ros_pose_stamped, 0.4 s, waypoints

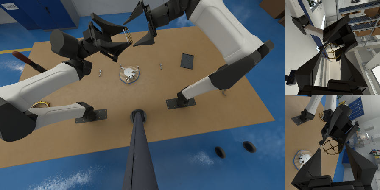R 247 -20 379, 3 93 -37, 32 34 88, 75. L 249 -1 372, -2 -93 36, 93 11 35, 58. Camera -103 -9 621, 38 -6 -92, -15 -99 0
right_pose: {position: {x: 0.2474, y: -0.0202, z: 0.3793}, orientation: {x: -0.142, y: -0.816, z: -0.555, w: 0.079}}
right_gripper: {position: 0.0750}
left_pose: {position: {x: 0.2491, y: -0.0013, z: 0.3717}, orientation: {x: 0.472, y: 0.309, z: -0.470, w: 0.679}}
left_gripper: {position: 0.0578}

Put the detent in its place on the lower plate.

right_pose: {position: {x: 0.2473, y: -0.0204, z: 0.3792}, orientation: {x: -0.143, y: -0.816, z: -0.554, w: 0.080}}
right_gripper: {position: 0.0548}
left_pose: {position: {x: 0.2491, y: -0.0013, z: 0.3717}, orientation: {x: 0.472, y: 0.310, z: -0.469, w: 0.679}}
left_gripper: {position: 0.0548}
